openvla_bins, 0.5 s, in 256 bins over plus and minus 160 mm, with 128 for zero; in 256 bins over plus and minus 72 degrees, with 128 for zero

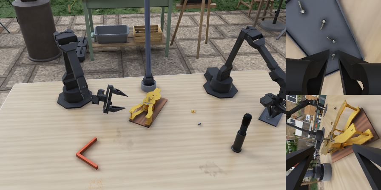R -100 36 1291, 93 15 32, -23 95 23, 66. L 717 116 1332, -4 80 59, 30 58 -76, 13. Camera 918, 0 -80 -60

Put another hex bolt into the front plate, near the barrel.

128 128 128 128 128 128 253 128 132 131 128 128 128 52
